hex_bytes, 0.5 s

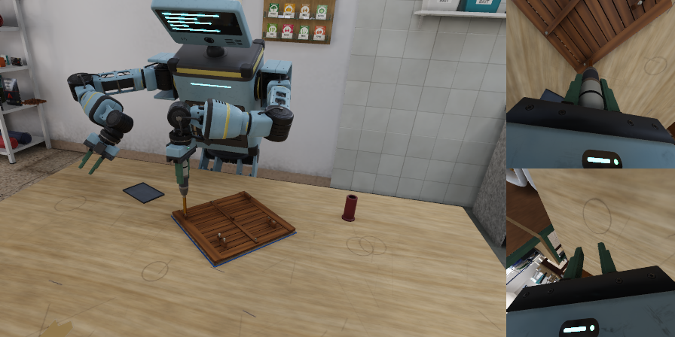R -583 511 1078, -55 77 -33, 80 59 4, 28. L -206 468 947, 0 100 0, -26 0 -96, 31. Base. Camera 646, 2 41 91, 100 -4 0

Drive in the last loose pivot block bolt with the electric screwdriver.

800800800800800800BF38037F9824800800800FFF800800800
